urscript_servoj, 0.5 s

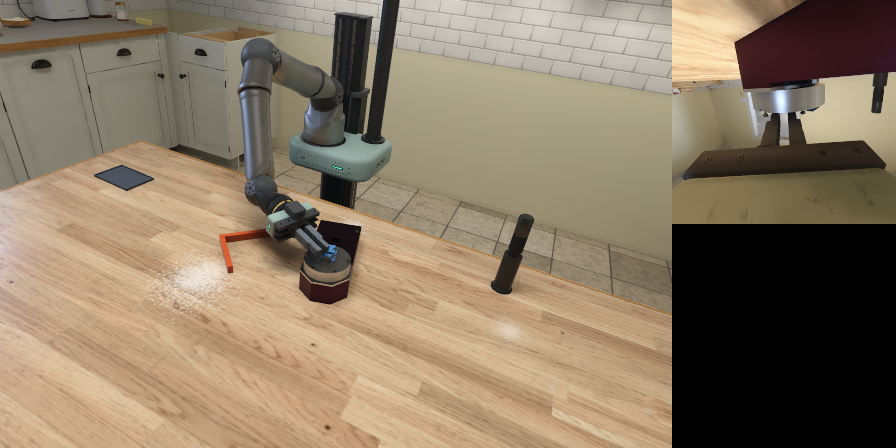R joints 6 61 30 87 97 44 29, 681 350 96, 34 92 -18, -94 34 1, 11. Torso joints 431. Base. Camera 1330 682 617, -77 -36 -53, -47 88 8
servoj([0.0978, 1.0618, 0.5263, 1.5140, 1.6930, 0.7733, 0.5061])
rq_move(230)
set_torso([0.431])
set_base([0.000, 0.000, 0.0000])

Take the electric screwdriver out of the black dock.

servoj([0.0997, 1.0506, 0.5288, 1.5213, 1.6940, 0.7711, 0.5104])
set_base([0.000, 0.000, 0.0001])
